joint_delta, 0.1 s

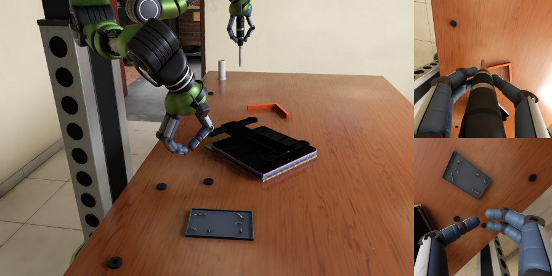R joints 41 -8 104 37 -94 93, 372 -391 172, -2 -5 -100, -65 -76 5, 9, tips 0 -14 130, 12 13 131, -12 13 131. L joints 48 -17 129 26 -78 143, 331 420 279, 2 0 -100, 99 14 2, 20, tips 0 21 145, 12 -17 146, -12 -17 146. Torso joints 798. Base. Camera 600 -1011 511, -25 87 -42, 96 27 -2

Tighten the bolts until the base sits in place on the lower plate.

R500500500500500500501t500501500i500499500m500499500 L389492515503486503485t500468483i500524490m500524488 B500500500
